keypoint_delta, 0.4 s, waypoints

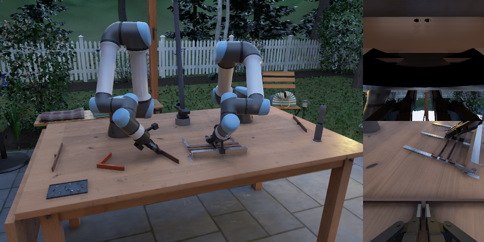R -124 582 1249, 50 76 41, 64 -1 -77, 7. L 179 574 1345, -15 64 75, -98 0 -19, 26. Camera 612, 0 32 95, 100 -1 0

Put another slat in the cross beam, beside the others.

R507469506504505487494505497 L500500500
